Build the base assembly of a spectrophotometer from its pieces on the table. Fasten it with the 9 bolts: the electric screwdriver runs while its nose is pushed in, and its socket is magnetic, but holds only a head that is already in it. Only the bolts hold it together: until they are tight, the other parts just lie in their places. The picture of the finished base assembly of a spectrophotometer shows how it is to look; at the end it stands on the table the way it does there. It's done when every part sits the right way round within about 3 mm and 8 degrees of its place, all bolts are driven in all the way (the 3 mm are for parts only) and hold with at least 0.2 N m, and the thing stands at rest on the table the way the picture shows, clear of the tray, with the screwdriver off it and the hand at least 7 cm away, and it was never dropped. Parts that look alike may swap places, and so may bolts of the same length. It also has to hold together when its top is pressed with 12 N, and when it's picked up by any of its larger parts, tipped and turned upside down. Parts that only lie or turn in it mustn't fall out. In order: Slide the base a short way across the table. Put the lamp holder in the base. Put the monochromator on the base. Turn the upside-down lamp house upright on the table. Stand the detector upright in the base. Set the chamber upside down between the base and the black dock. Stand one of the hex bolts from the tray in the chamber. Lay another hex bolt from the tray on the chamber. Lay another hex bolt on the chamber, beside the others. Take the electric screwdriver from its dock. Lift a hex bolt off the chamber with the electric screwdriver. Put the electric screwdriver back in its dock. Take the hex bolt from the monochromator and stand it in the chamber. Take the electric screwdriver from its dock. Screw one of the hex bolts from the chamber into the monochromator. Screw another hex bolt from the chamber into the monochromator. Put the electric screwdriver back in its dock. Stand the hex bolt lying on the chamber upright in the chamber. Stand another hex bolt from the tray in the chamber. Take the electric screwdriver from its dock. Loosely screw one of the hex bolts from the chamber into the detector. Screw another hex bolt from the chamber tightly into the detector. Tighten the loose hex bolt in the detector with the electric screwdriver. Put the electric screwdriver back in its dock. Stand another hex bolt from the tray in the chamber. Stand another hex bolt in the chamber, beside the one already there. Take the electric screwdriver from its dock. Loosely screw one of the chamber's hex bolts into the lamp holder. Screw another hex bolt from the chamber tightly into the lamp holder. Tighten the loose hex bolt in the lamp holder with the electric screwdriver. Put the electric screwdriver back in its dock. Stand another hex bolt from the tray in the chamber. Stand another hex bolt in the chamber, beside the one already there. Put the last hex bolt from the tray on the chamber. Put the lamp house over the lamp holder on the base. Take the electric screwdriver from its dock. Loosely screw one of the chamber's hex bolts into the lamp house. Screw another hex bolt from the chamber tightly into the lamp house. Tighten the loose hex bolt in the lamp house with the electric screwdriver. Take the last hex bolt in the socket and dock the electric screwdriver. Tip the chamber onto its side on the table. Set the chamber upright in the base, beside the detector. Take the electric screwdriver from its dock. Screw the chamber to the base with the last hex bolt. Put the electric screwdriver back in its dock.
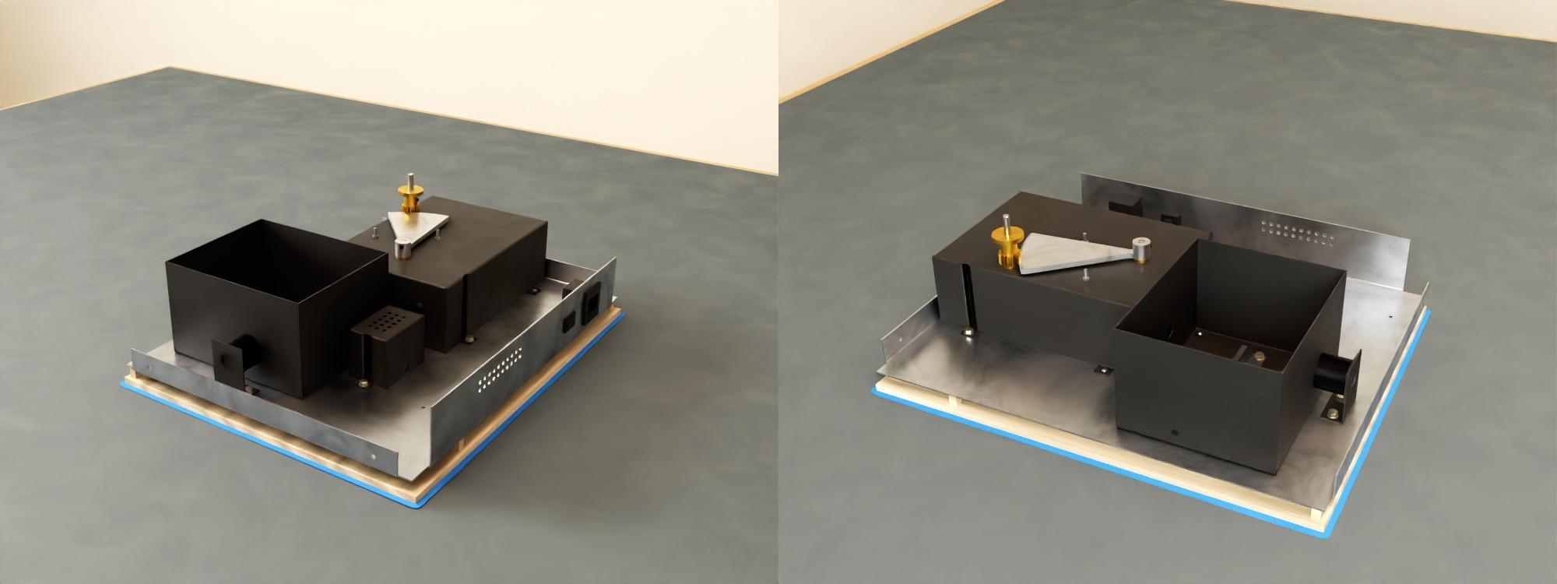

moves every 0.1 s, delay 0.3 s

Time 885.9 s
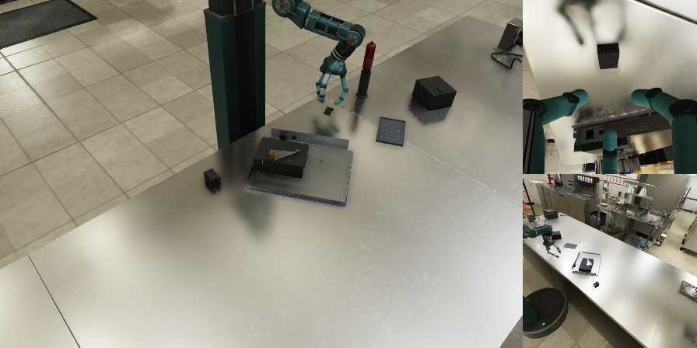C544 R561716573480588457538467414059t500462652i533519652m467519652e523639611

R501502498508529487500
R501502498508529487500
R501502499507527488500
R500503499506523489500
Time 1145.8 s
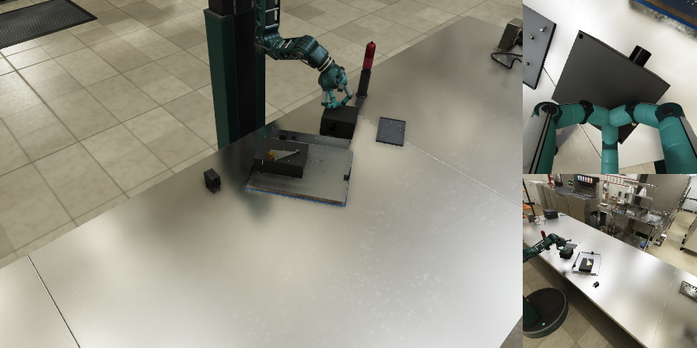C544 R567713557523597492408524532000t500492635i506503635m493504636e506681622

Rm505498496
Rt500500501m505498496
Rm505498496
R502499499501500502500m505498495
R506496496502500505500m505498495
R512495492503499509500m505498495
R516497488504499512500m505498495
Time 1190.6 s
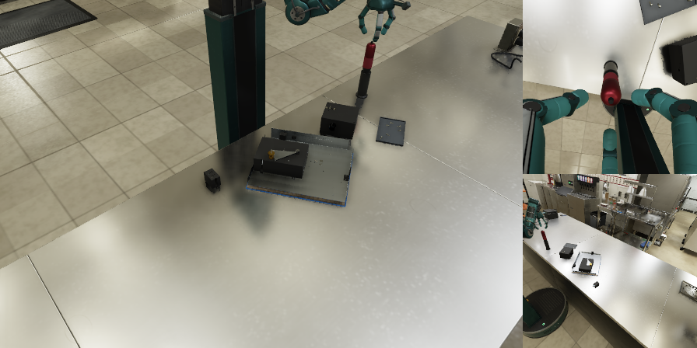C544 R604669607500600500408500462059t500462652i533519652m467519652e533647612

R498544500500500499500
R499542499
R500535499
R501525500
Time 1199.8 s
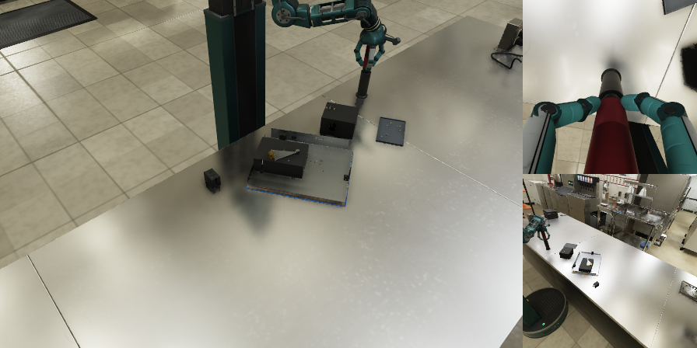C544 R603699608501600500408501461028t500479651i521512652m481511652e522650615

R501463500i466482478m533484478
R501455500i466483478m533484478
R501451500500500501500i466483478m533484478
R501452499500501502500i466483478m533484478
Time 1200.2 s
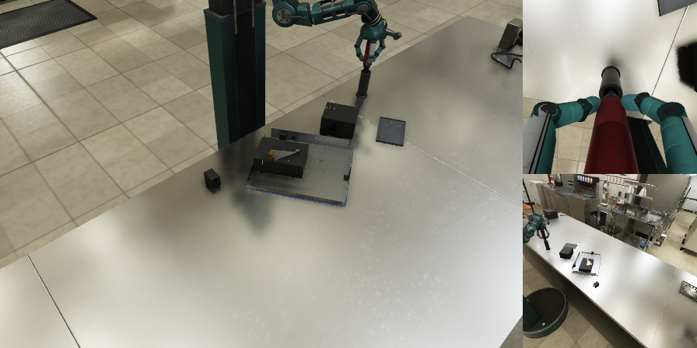C544 R603690608501600501408501461028t500479651i521512652m481511652e524649614

R494465489500506501500i466483478m533484478
R484481476500511501500i466483478m533484478
R476495467500515501500i466483478m533484478
R473502462500518500500i466483478m533484478
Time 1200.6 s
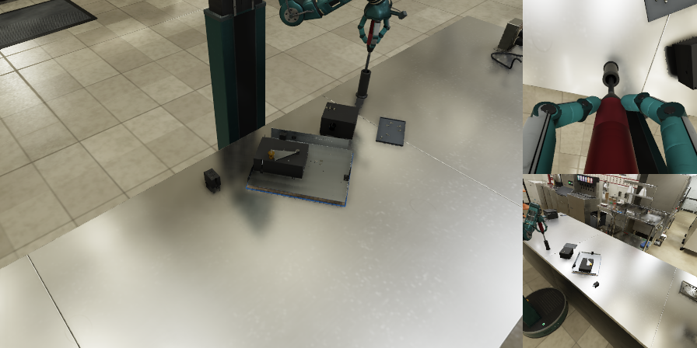C544 R603671607500600500407501463028t500479651i521512652m481511652e531647612

R471505461499519500500i466483478m533485478
R472505461499518501500i466483478m533485478
R474506461500518501500i466483477m534484477
R474506460499518500500t500522488i465482477m534484477
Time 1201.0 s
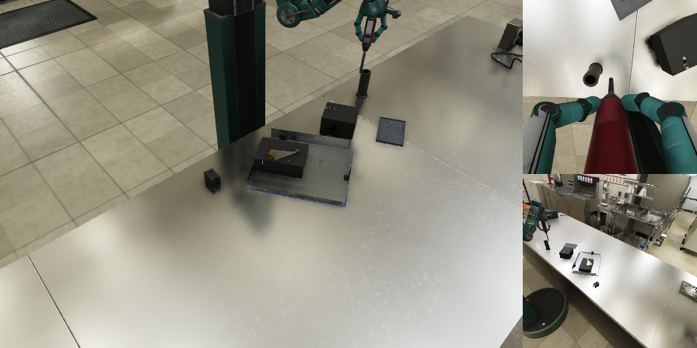C544 R592669593500600501401500485028t500479651i521512652m480511652e523649611

R473506461499518500500i465482477m534485477
R473505461499518500500i465483477m534485477
R474505463499518501500i465483477m534485477
R476504466499516501500i465483477m534485477
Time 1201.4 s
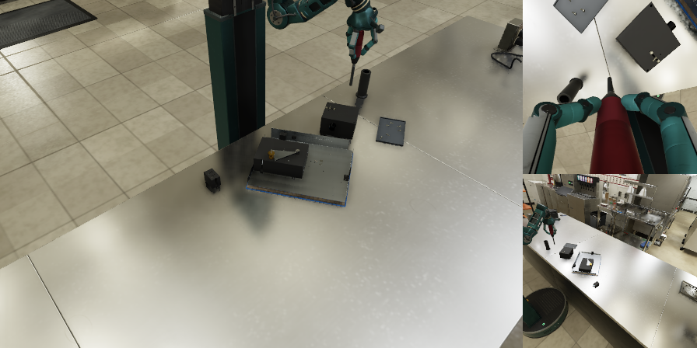C544 R580672576500600501401500512028t500480651i521512652m480511652e517650611

R481503473499513500500i465483477m534485477
R486502480500510500500i465483476m534485477
R492500489i465483476m534485477
Ri465483476m534485477
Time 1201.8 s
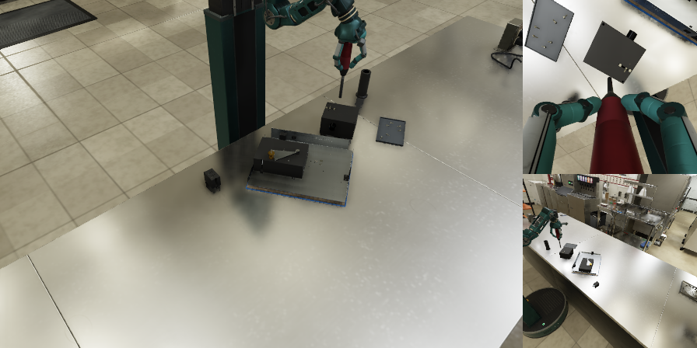C544 R569674561500600500407500537028t500480651i521512652m480511652e515650610

Ri465483476m534485477
R501499501499500500500i465483476m534485477
Ri464483476m535485477
Ri464483476m535485477
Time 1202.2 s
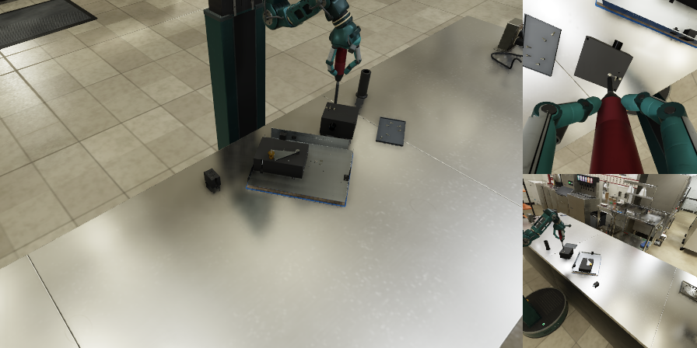C544 R566675557500600501410500543028t500480651i521512652m480511652e515650610

Ri464483476m535485477
Ri465483476m535485477
Ri465483476m535486477
Ri464483476m535486477
Rt500521489i464483476m535486477
Ri464483476m535486477
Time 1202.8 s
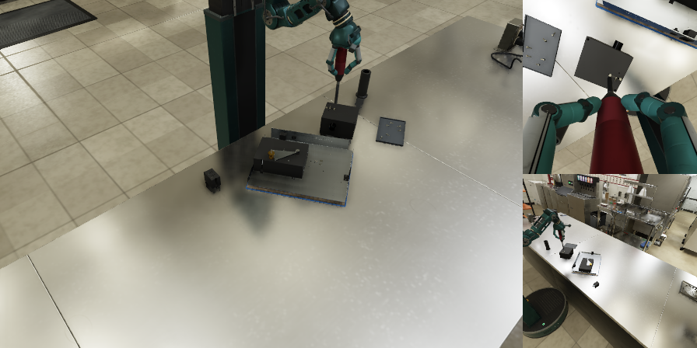C544 R566675557500600500410500543028t500480651i521512652m480511652e515650610

Ri464483476m535486477
Ri464483476m535486477
Ri464484476m535486477
Ri464484476m535486477
Ri464484476m535486477
Ri464484476m535486477
Ri464484476m535486477
Ri464484476m535486477
Ri464484476m535486477
R499502500i464484476m535486476
R499508500500500501500i464484475m535486476
R500512500i464484475m535486476
R500511501500500501500i464484476m535486477
R500508500t500520489i464484476m535486476
Ri464484476m535486477
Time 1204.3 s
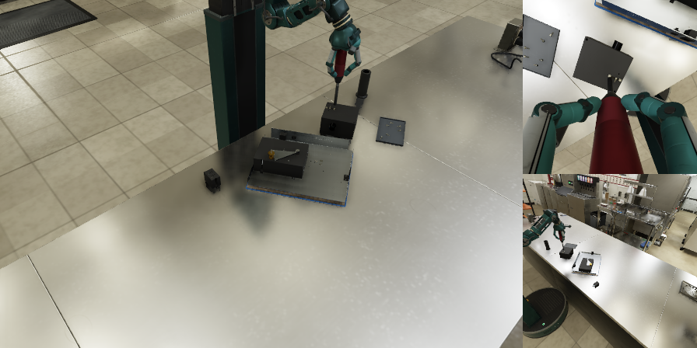C544 R566678557499600500410499543028t500480651i521512652m480511651e514650611

Ri464484476m535486477
Ri464484476m535486477
Rt500520490i464484476m536486477
Ri464484476m536486477
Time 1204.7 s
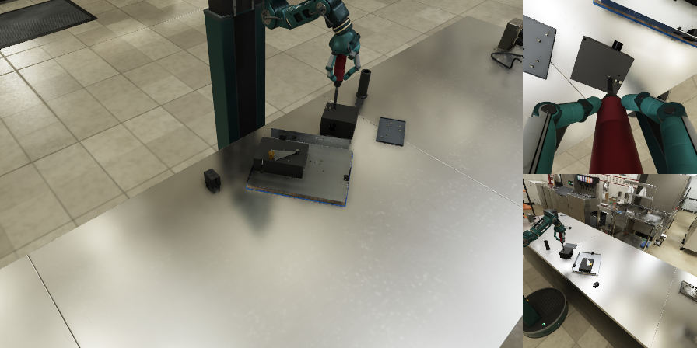C544 R566681557499600500410499543028t500480651i521512652m480511652e513650611

Ri464484476m536486477
Ri464484476m536487477
Ri464484476m536487477
R500500501i463484476m536487477
R500501501499500500500i463484475m536487476
R500501500i464484476m536487477
R500502500i464485476m535487477
R500503500i464485476m535487477
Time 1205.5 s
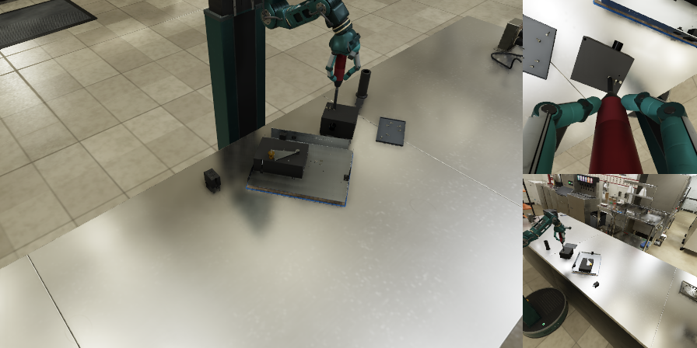C544 R566681557499600500410499543028t500480651i521512652m480511651e513650612

Rt500519490i464484476m535487477
Ri464485476m535487477
Ri464485476m535487477
Ri464485476m535487477
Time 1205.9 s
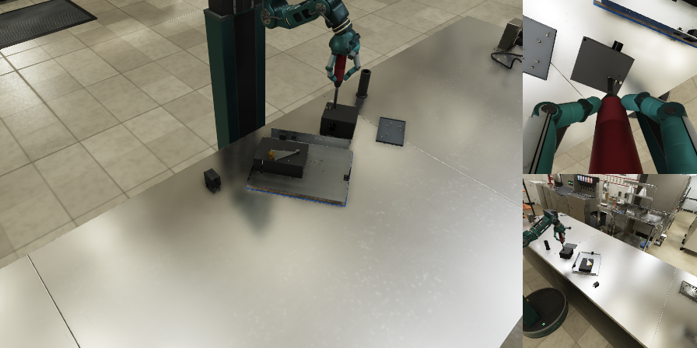C544 R566681557499600499410499543028t500480651i521512652m480511651e513650612

Ri464485476m535487477
Ri464485476m535487477
Ri464485476m535487477
Ri464485476m535488477
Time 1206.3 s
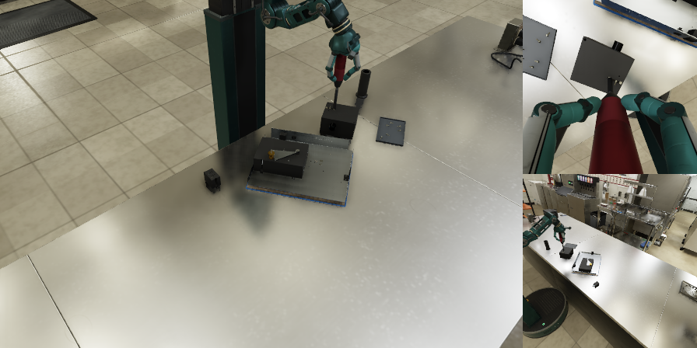C544 R566681557499600499410499543028t500480651i521512652m480511651e513650612

Ri464485476m535488477
R501501499i464485476m535488477
R502501498i464485476m535488477
R503501498t500519491i464485476m535488477
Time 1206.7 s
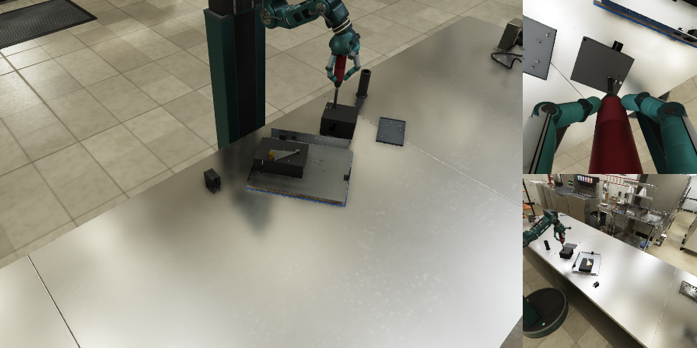C544 R566681557499600499410499543028t500480651i521512652m480511651e513650612

R504502499i464485476m535488477
R504502499i464485476m535488477
R503502499i464485476m535488477
R502501500i464485476m535488477
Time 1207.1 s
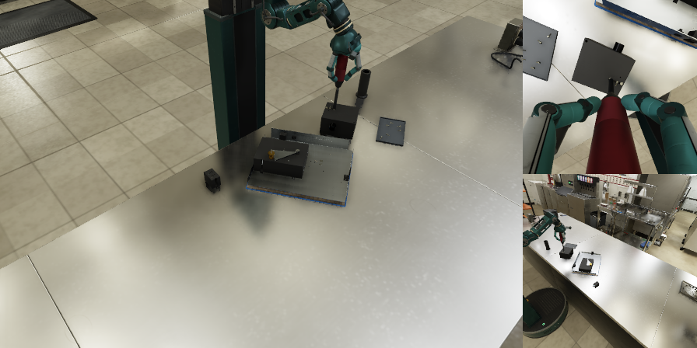C544 R568681557499600499410499543028t500479651i521512652m481511651e514650611

Ri464485477m535488478
R500501500500500500500i464485476m535488477
Ri464485476m535488477
R500500500i464485476m535488477
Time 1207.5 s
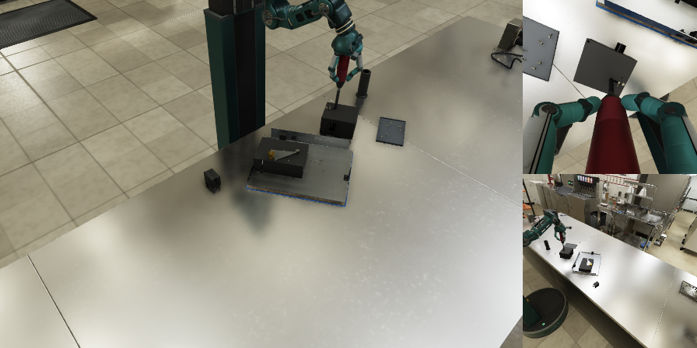C544 R568681557498600499410499543028t500479651i521512652m480511651e514650611

Ri464485476m535488477
Ri464485476m536488477
Ri464485477m536488478
Ri464486477m536488478
Ri464486476m536488477
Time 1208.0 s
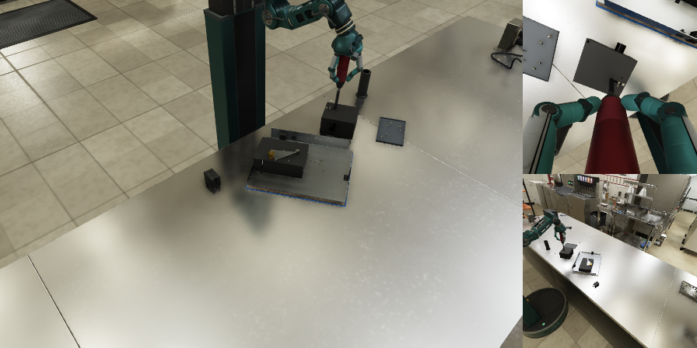C544 R568681557498600499410499543028t500479651i521512652m480511651e514650611

Ri464486476m536488477
Ri464486476m536488477
Ri464486477m536488478
Rt500519491i464486477m536489478
Ri464486477m536489478
Ri464486477m536489478
Ri464486476m536489477
Ri464486476m536489477
Ri464486477m536489478
Ri464486477m536489478
Rt500518491i463486477m536489478
Ri463486477m536489478
Ri463486477m536489478
Ri463486477m536489478
Ri463486477m536489478
R499498500i463486477m536489478
R498497500i463486476m536489478
R498493500i463486476m536489477
